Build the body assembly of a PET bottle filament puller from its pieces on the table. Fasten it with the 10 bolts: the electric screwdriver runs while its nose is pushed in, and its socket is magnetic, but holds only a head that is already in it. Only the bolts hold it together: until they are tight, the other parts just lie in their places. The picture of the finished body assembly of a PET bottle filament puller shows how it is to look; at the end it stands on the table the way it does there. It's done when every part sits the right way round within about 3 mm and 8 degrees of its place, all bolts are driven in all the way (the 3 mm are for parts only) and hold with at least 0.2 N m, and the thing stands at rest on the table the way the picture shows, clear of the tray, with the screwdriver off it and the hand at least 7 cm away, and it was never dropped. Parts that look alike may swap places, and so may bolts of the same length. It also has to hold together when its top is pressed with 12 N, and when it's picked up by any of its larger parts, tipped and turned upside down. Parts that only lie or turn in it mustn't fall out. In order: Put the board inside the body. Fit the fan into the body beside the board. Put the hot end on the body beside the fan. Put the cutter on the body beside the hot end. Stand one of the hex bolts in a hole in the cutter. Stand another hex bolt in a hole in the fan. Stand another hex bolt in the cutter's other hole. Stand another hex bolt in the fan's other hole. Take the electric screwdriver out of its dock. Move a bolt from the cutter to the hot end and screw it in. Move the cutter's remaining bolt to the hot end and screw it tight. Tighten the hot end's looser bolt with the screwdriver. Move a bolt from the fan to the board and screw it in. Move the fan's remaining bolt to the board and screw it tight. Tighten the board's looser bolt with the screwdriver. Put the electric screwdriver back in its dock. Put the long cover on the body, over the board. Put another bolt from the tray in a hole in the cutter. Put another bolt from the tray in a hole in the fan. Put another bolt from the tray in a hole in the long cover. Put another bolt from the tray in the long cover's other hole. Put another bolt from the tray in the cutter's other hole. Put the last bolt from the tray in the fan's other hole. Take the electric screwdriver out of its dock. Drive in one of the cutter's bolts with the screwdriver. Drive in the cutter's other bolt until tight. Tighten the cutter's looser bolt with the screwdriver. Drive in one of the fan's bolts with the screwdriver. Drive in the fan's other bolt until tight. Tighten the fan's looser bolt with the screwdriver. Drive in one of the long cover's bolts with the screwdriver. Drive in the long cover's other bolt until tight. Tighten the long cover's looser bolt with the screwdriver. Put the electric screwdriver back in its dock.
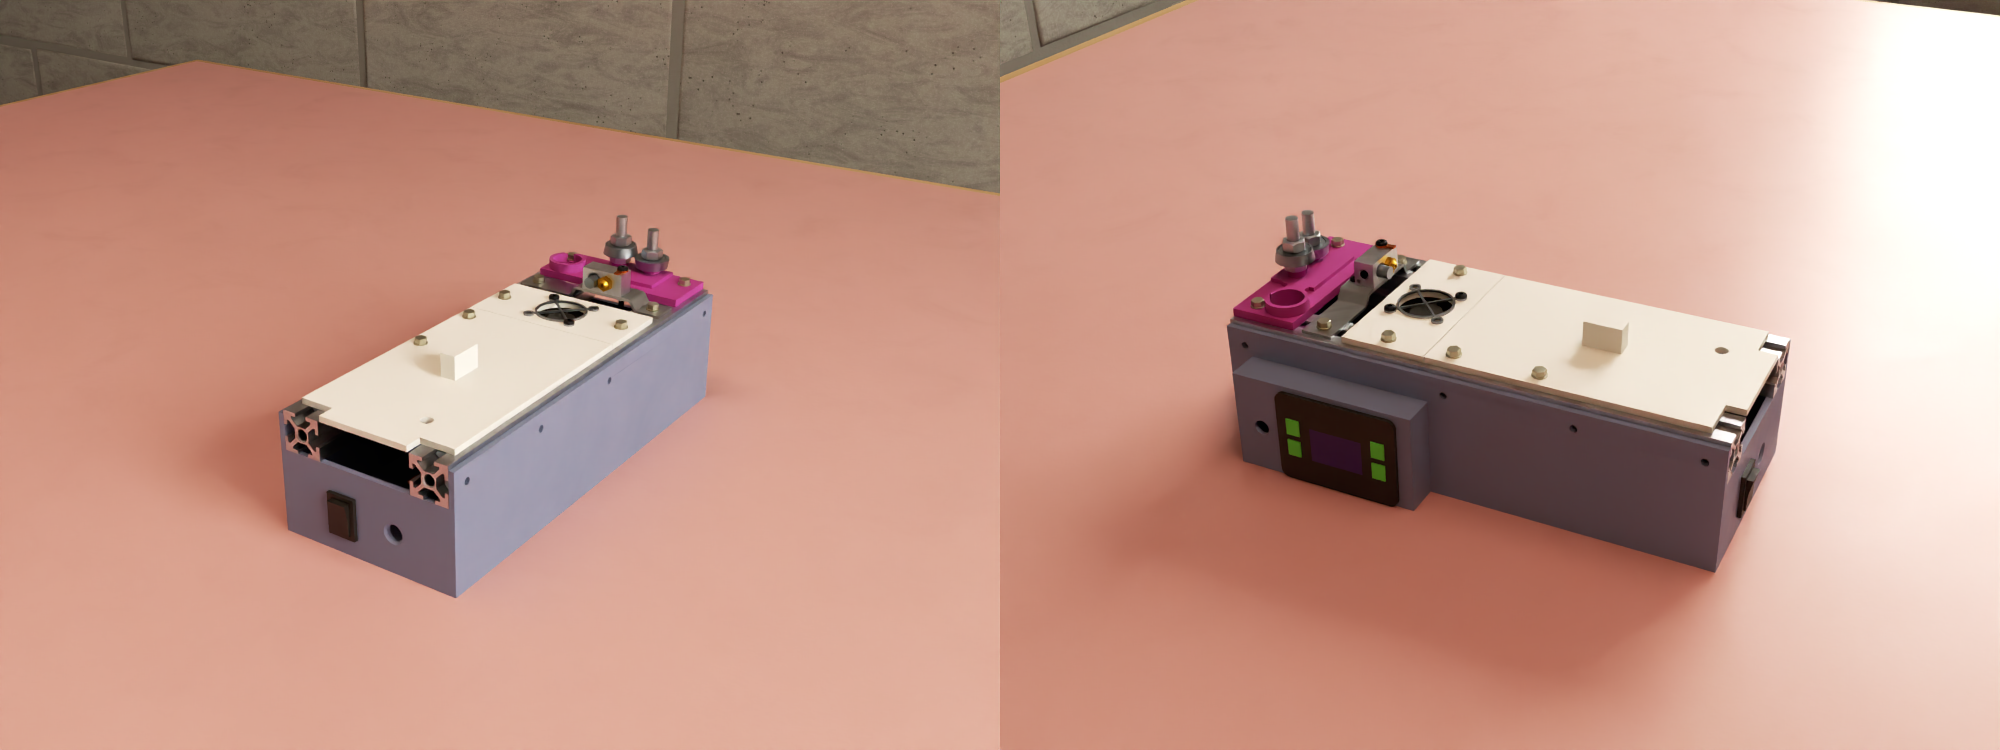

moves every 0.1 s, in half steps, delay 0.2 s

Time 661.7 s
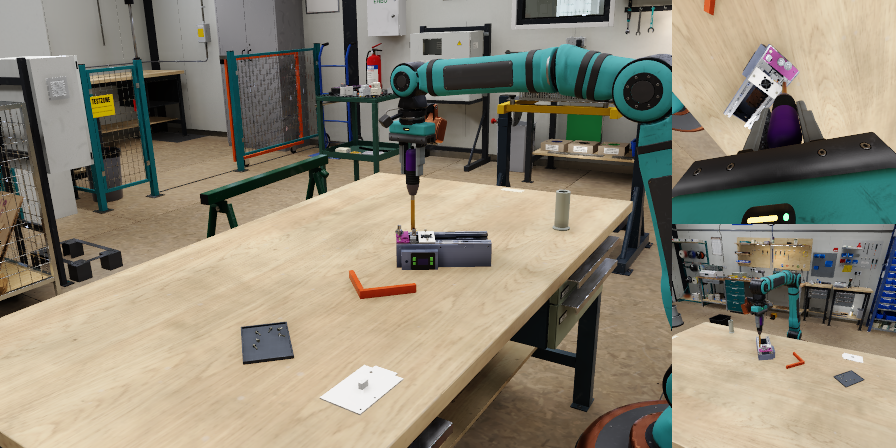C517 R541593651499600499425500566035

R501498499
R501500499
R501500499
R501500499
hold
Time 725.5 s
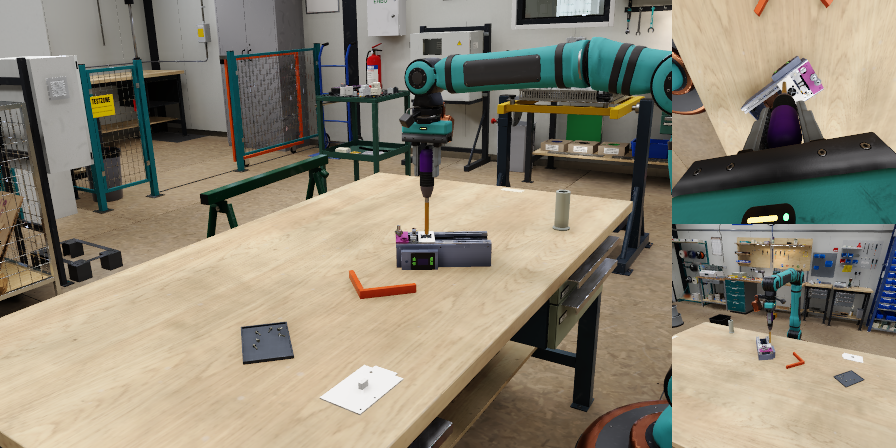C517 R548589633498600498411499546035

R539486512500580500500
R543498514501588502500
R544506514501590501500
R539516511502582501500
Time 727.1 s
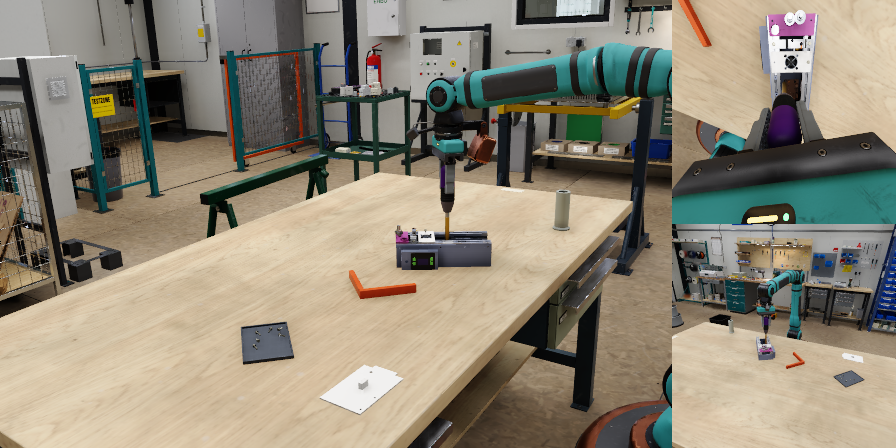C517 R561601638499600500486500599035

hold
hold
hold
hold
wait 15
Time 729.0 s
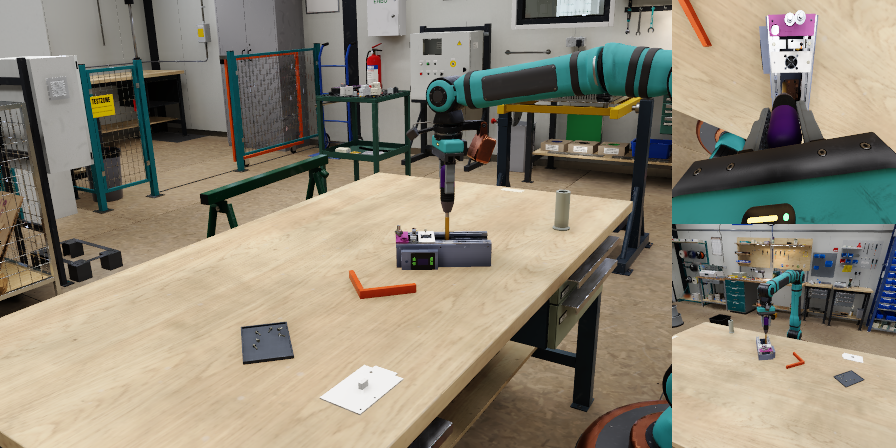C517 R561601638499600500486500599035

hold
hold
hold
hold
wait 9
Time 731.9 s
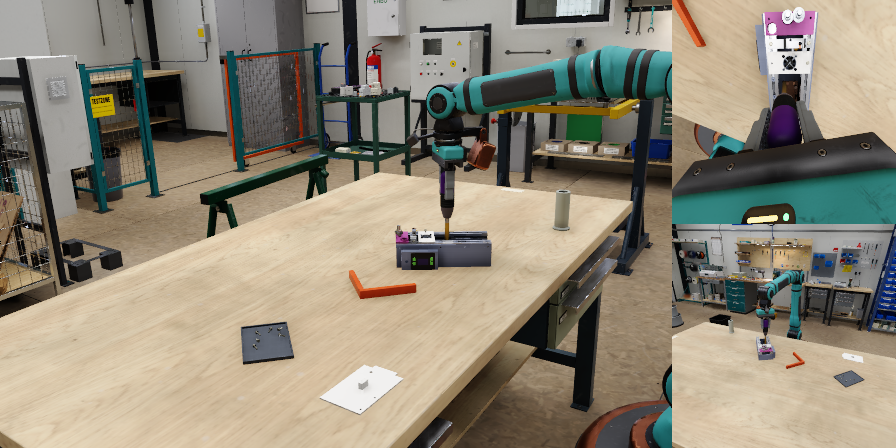C517 R561605639498600500487500599035

hold
R502502500
hold
hold
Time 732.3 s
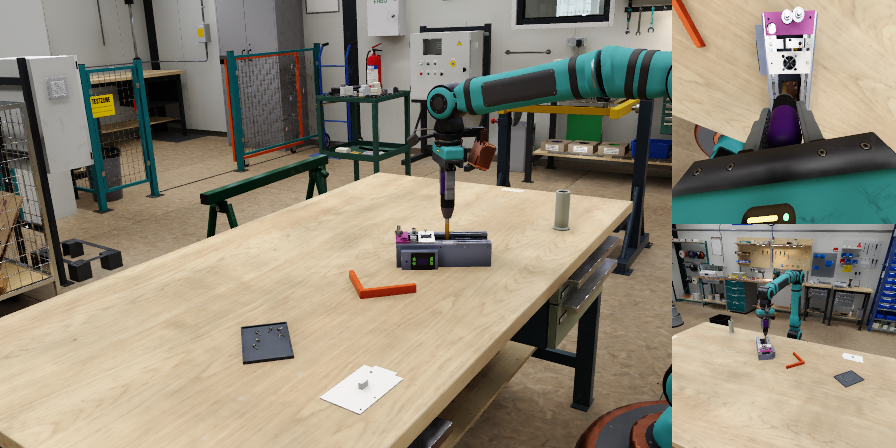C517 R561605638498600500487500599035

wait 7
R502498498
R502492498
hold
R502496498
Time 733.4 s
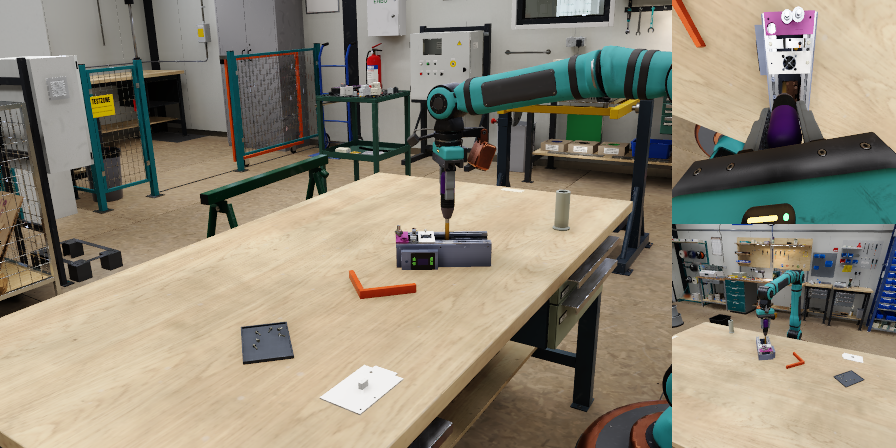C517 R561605639498600500487500599035

R502500496
R502502496
R500502498
hold
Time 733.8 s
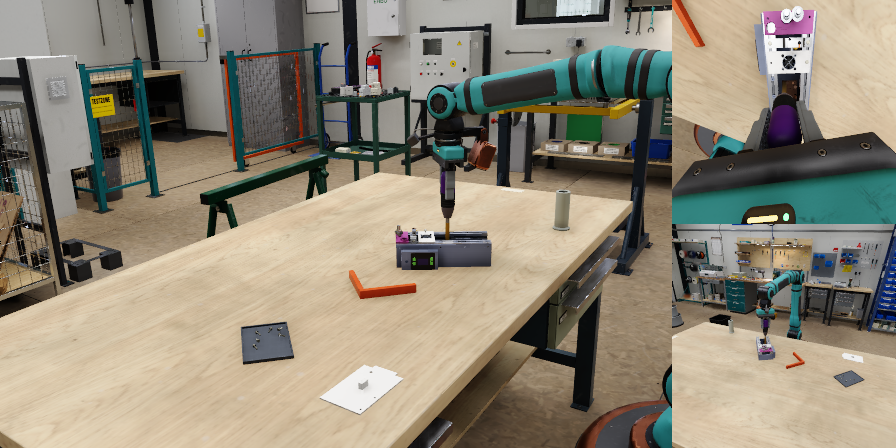C517 R561605639498600501487499599035

R500502498
hold
hold
hold
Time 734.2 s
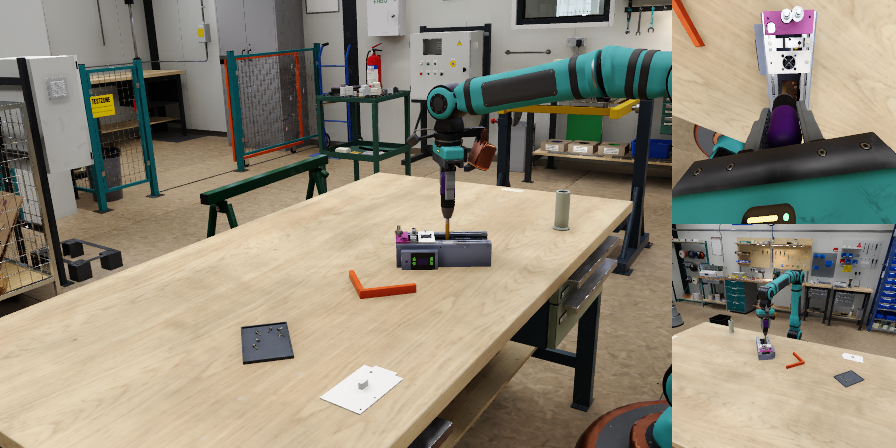C517 R561605639499600501487499599035

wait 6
R500500498
R500496498
R502492498
R502496498
R502498496
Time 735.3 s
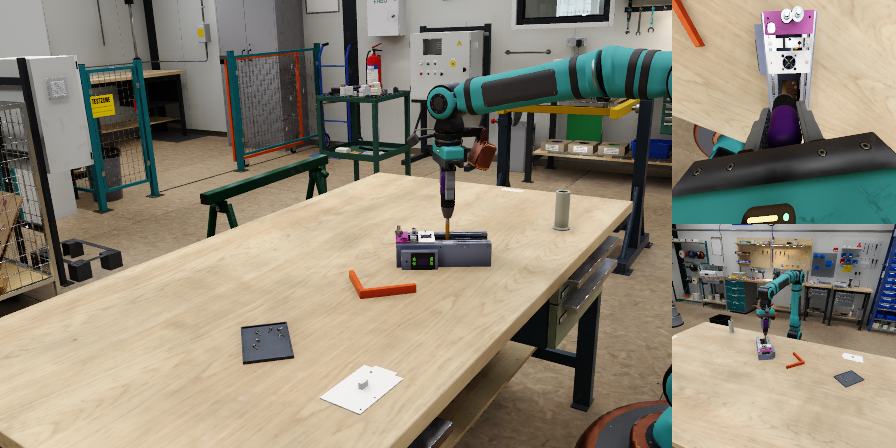C517 R561605638499600501487499599035

R502500496
R502502496
hold
R500502498
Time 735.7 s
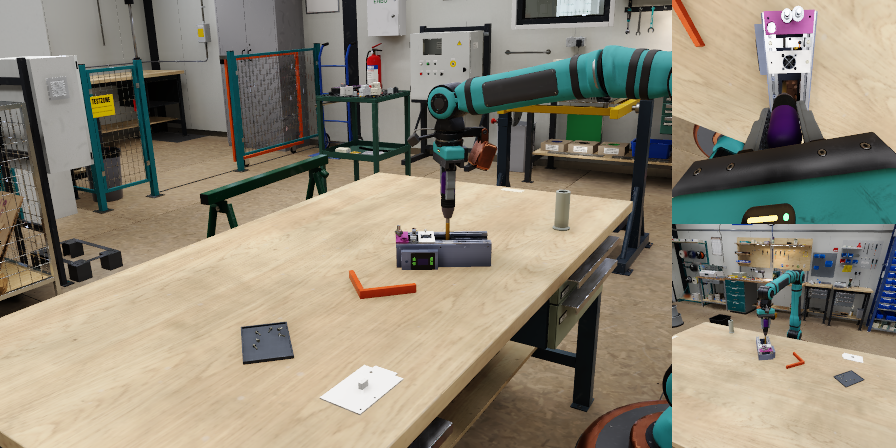C517 R561605638498600501487499599035

hold
hold
hold
hold
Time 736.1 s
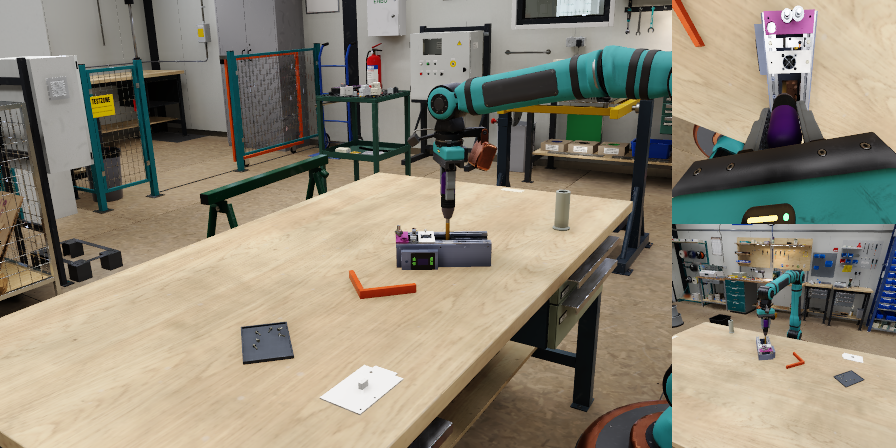C517 R561605638498600501487499599035

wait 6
R500496498
R500492496
R500494496
R502498496
R502500498
R502502498
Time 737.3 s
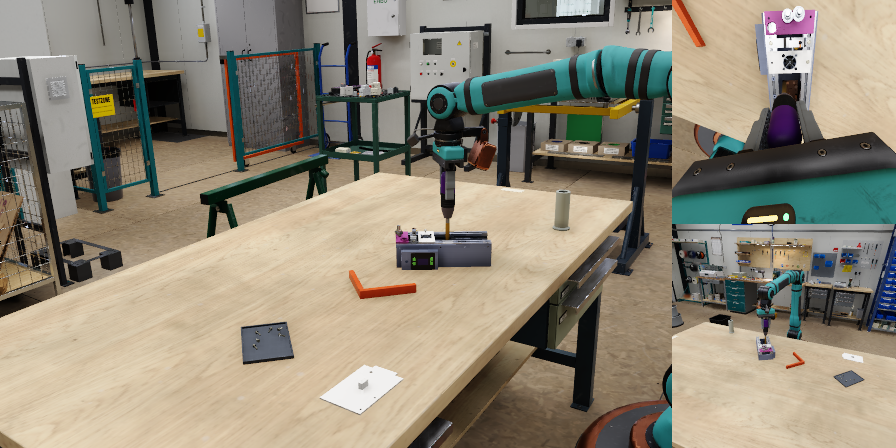C517 R561605638498600500487499599035

hold
R500498498
hold
hold
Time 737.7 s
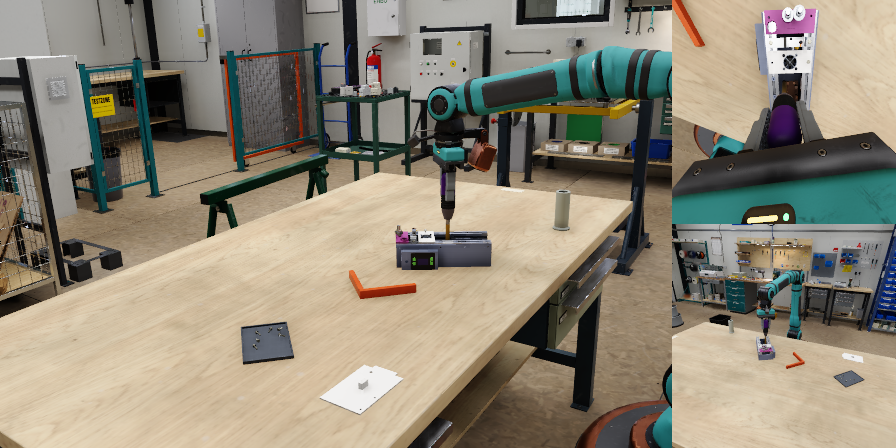C517 R561606638498600500487499599035

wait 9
R500496496
R500498496
hold
R500498498
R500498498
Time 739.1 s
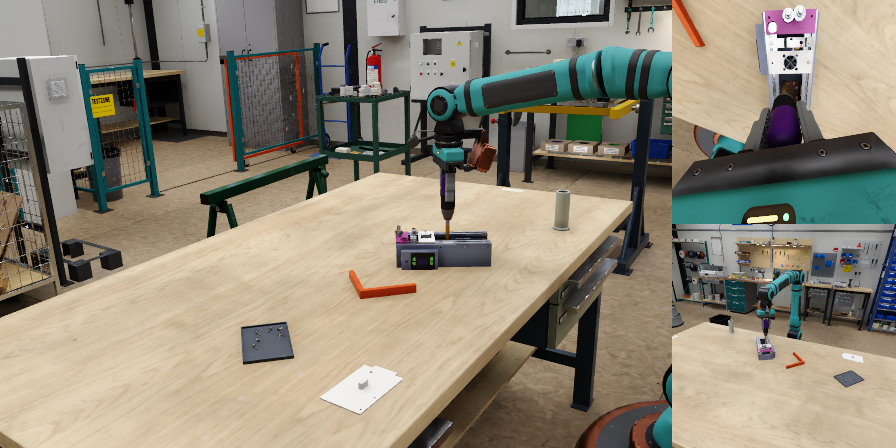C517 R561606638498600500487499599035

hold
R502498498
hold
hold
hold
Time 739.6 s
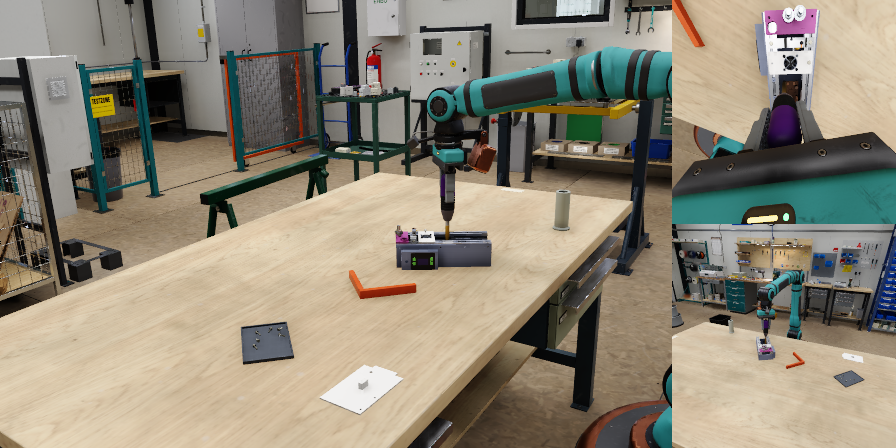C517 R561606638498600501487499599035

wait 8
R500498498
R500500498
R500502498
R502506498
hold
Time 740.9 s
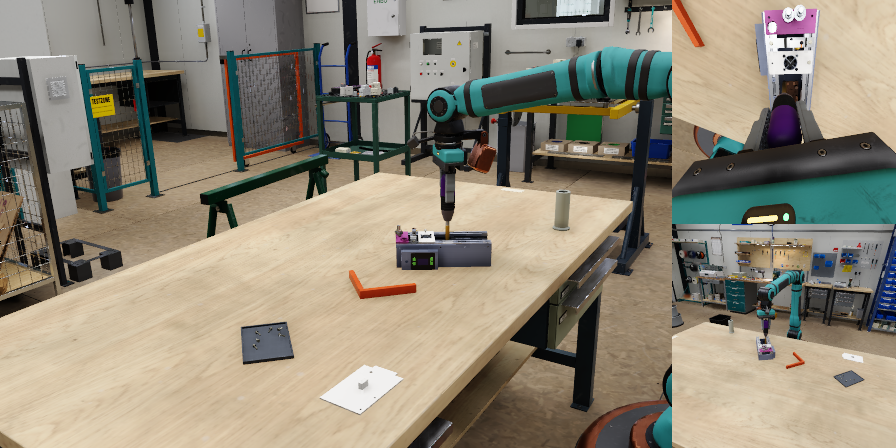C517 R561606638498600500487499599035

R502506498
hold
hold
hold
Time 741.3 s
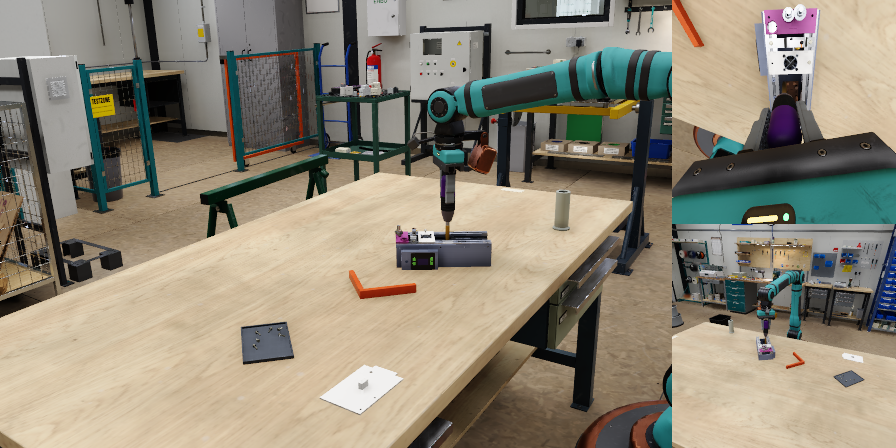C517 R561607638498600501487499599035

hold
hold
hold
hold
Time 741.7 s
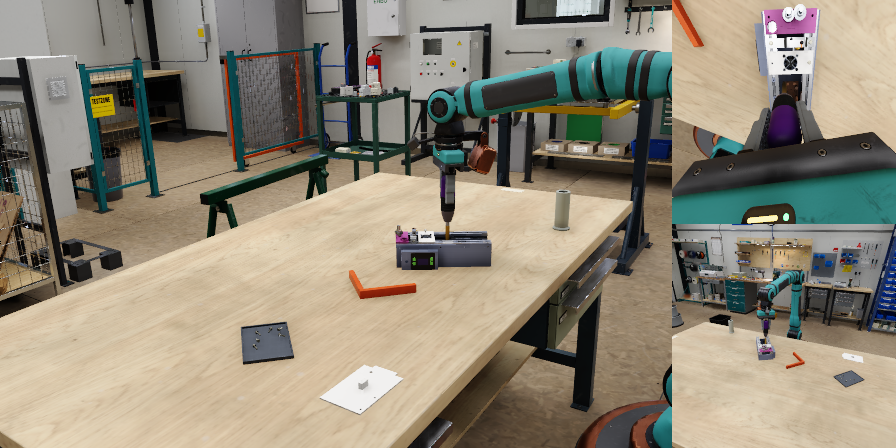C517 R561607638498600501487499599035

hold
R502504498
hold
hold
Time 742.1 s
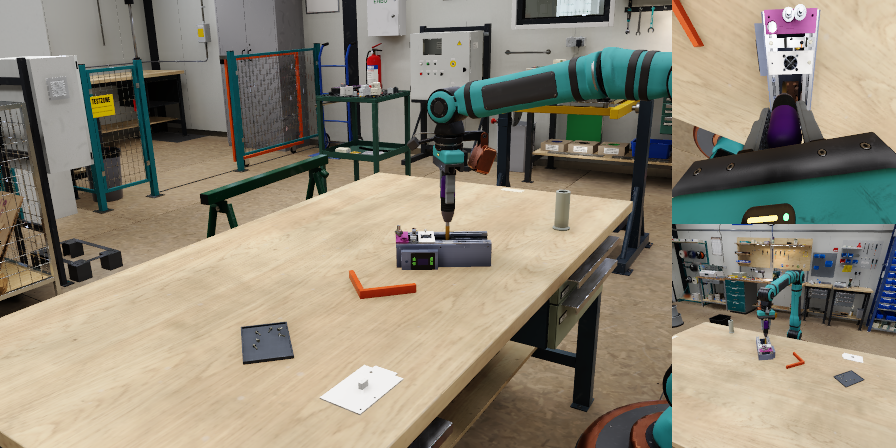C517 R561607638498600501487499599035

hold
hold
hold
hold
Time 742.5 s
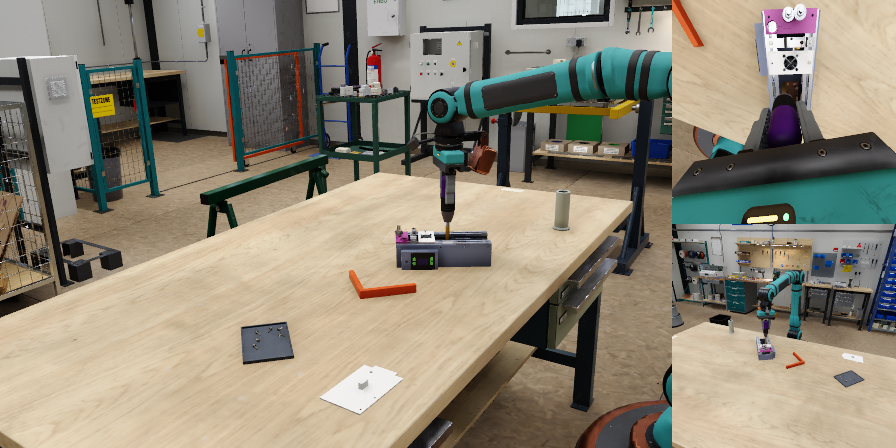C517 R561607638498600501487499599035

hold
hold
hold
hold
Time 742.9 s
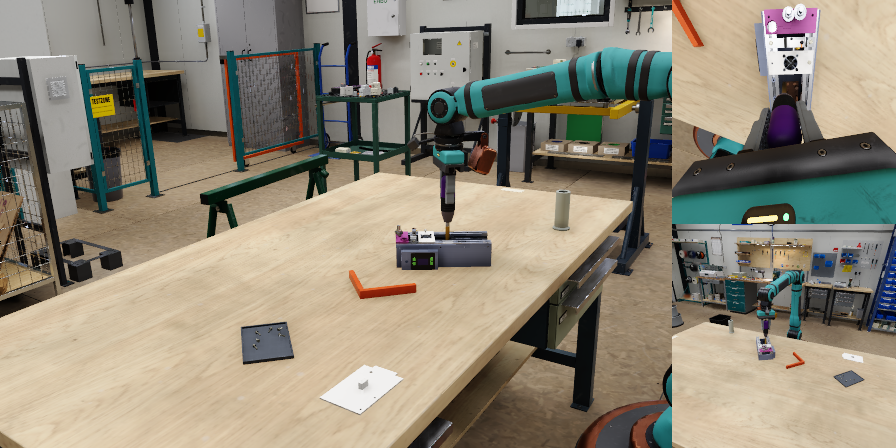C517 R561607638498600500487499599035

hold
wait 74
R502498498
R502496498500496500500
R500494498500492500500
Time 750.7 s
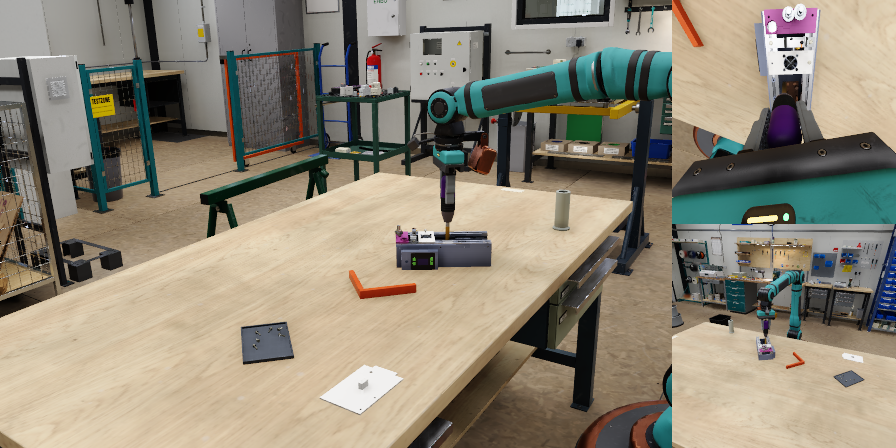C517 R561607638498600501487499599035

R502466498
R502422500
R502398500500498500500
R498404502
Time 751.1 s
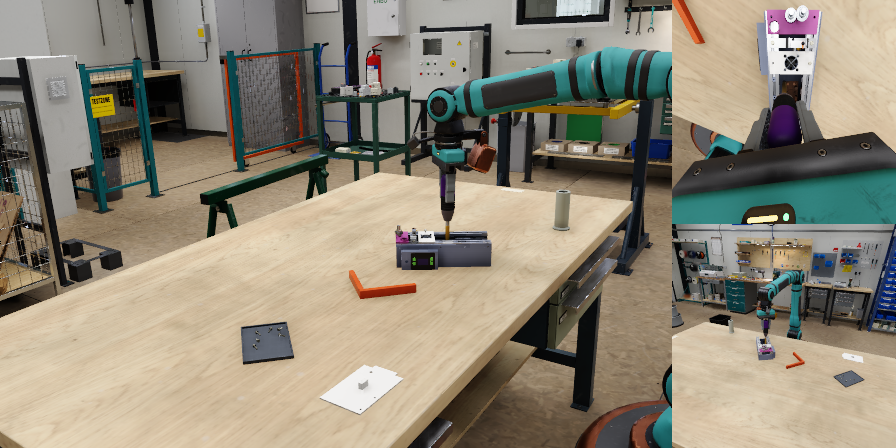C517 R561605638498600500484500599035

R483428515500490500500
R466440535500482500500
R452454554500472500500
R443468564500468500500
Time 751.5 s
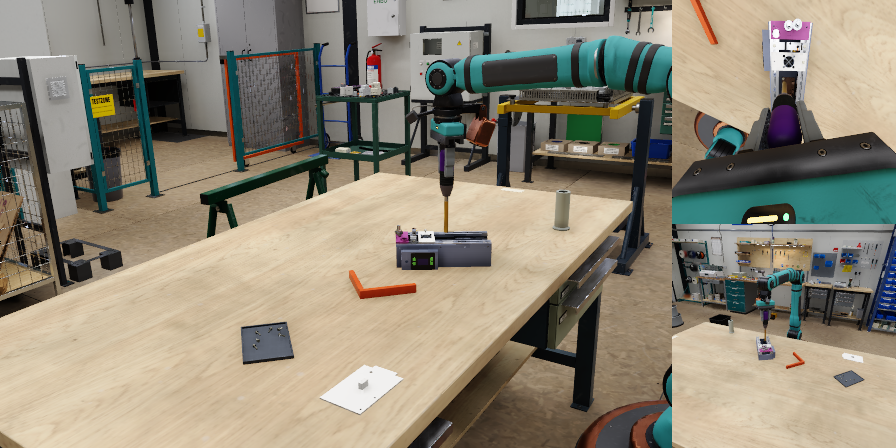C517 R560590640498600500480499598035

R451492553499472502500
R466510533501482503500
R484516513501490503500
hold
